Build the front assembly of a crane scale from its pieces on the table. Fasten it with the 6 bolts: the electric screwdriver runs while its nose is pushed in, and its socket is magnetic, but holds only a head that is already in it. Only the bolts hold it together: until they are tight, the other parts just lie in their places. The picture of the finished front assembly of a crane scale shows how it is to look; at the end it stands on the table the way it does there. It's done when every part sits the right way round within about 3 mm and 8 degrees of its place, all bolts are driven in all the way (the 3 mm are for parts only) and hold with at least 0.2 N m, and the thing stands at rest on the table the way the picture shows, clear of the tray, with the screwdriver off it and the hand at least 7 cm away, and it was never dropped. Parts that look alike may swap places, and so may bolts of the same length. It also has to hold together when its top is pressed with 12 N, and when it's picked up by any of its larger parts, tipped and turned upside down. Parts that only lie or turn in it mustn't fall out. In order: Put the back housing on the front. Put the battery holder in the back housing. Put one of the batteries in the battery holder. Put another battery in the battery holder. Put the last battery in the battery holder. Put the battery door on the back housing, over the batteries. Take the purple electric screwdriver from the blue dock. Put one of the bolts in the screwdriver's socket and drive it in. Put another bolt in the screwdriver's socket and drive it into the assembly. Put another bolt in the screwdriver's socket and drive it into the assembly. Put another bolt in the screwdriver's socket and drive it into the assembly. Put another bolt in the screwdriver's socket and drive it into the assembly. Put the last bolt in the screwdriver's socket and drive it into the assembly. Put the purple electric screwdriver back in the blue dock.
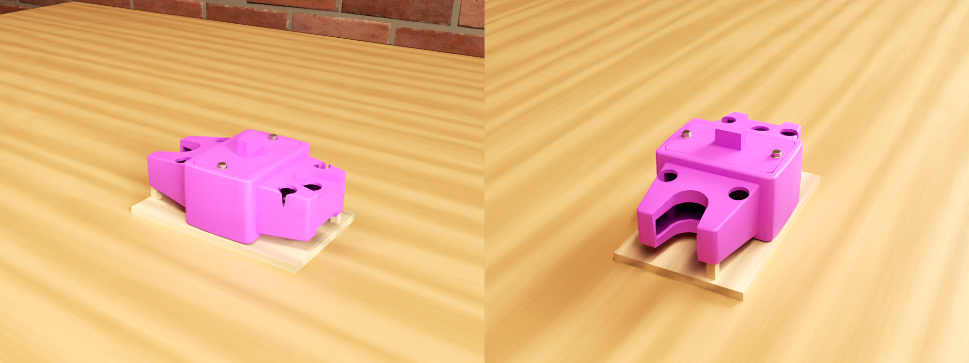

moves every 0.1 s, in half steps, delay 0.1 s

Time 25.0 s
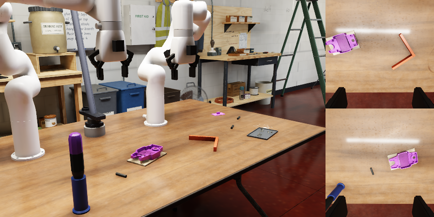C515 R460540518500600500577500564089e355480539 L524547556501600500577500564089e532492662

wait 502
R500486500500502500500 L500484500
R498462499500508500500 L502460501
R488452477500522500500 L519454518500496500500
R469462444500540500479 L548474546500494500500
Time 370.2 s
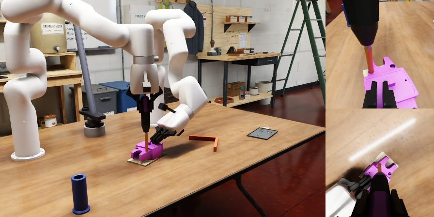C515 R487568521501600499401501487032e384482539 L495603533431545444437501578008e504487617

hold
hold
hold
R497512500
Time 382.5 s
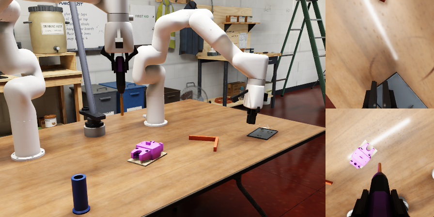C515 R465533528499600500401499487032e361479545 L604600584491599493483505598008e520491618

L562554526508506488500
L529552512505504491500
L512538502
hold
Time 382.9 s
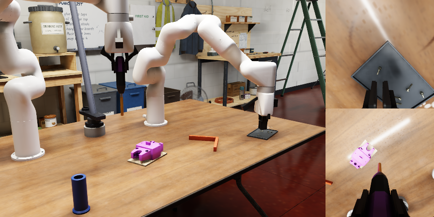C515 R465533528499600500401499487032e361479545 L618610590499600500489500599008e528499612

hold
hold
L497502497
hold
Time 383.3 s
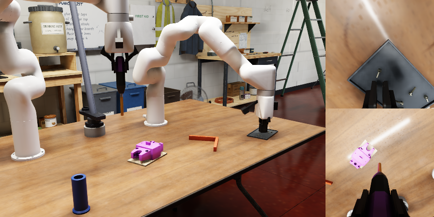C515 R465533528499600500401499487032e361479545 L618612590500600500489500599008e528499611

hold
hold
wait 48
L500504500
L498510499
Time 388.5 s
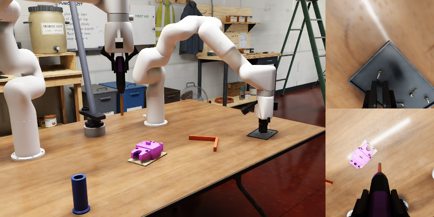C515 R465533528499600500401499487032e361479545 L618612589500600500489500599008e528499611

L497518500
L497518500
L497516500
L500512497
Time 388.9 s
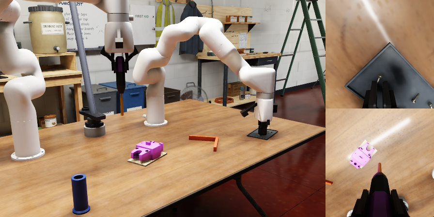C515 R465533528499600500401499487032e361479545 L618615589500600500489500599008e529500611

L498510499
L500506500500498500500
hold
L500504500
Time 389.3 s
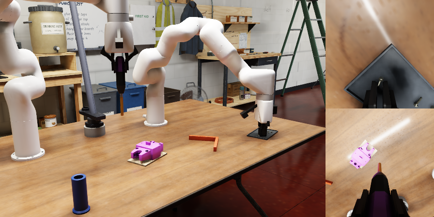C515 R465533528499600500401499487032e361479545 L617617589500600500488500599008e529501610

L500504500500500500495
hold
hold
hold
hold
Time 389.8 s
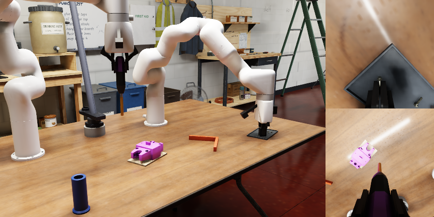C515 R465533528499600500401499487032e361479545 L618617589500600500488500599003e530501610

hold
hold
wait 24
R500498500500496500500 L497496500
R502498501500488500500 L496474499500500503500
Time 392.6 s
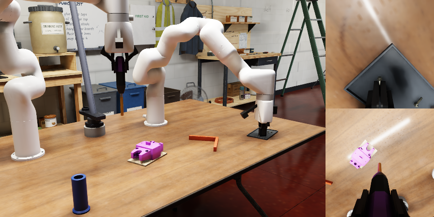C515 R465533528499600500401499487032e361479545 L618617589500600500488500599002e530501610

R502498501500478500500 L490448494498500506500
R500498500500474500500 L472426487495498512500
R501498498500474500500 L442430479493496518500
R501498498500474500500 L417442468492496522500
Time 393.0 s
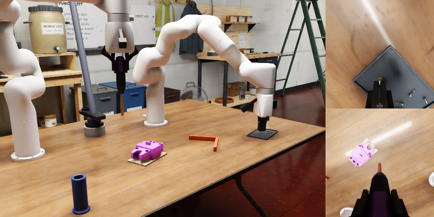C515 R465533528499600500403499474032e361479545 L615608588496600498488501599002e527497613

R502498501500474500500 L404460465491494523500e461470524
R500498500500474500500 L395474460491494526500
R499498502500476500500 L395482460491494526500
R500498500500476500500 L392486461491494529500
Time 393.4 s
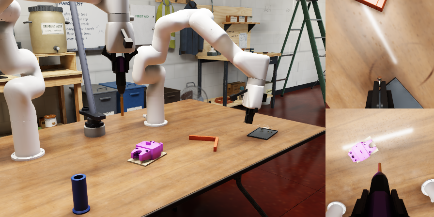C515 R465533528499600500410499456032e361479545 L596599581481598492483505598002e518490619

R502498501501474498500 L387486457488494529500
R502498501500474500500 L392488458488494532500
R500498500500474500500 L395490460488494532500
R500496500500474500500 L397488457488494532500
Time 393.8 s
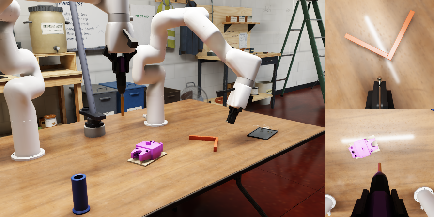C515 R465533528499600500419499441032e361479544 L574596573463592484478508597002e514486624

R501496498500478500500 L399488459488494532500
R502496501500486500500 L392488458489494535500
R502498501 L392488458489494535500
L393488456490494533500
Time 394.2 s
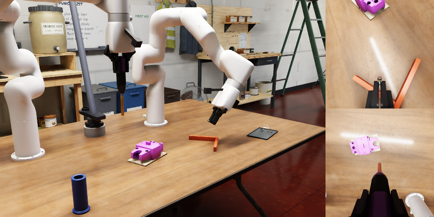C515 R465533528499600499429499430032e361479544 L553594565445579475472510595002e511485626

L393488453490496533500
L397490454490496533500
L399490459491496535500
L396490459493494533500
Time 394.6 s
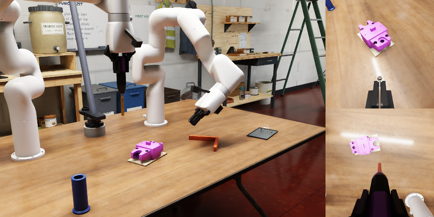C515 R465533528499600499429499429032e361479544 L531591555429563469466509594002e510485626

L397488457491496532500
L396488459491496529500e487504481
L392488461493496530500
L396488462492496528500
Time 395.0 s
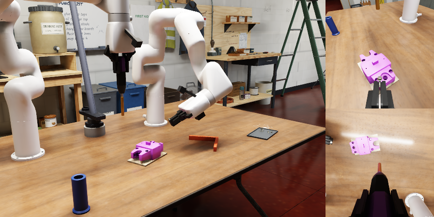C515 R465533528499600499429499429032e361479544 L510589547417543464462506593002e509485623

L399490461494498526500
L392490458495498525500
L397492457495498522500
L402494458494498519500
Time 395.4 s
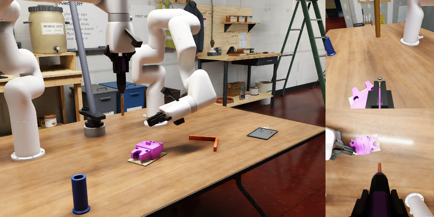C515 R465533528499600499429499429032e361479544 L488586539412526461460502592002e506487619

L417494461497498513500
L434498470499498507500
L454500480
L481502492
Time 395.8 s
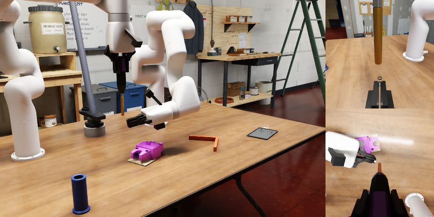C515 R466533528499600499429499429032e361479544 L470585531409516461460500592002e504488614

hold
L501500498
hold
hold
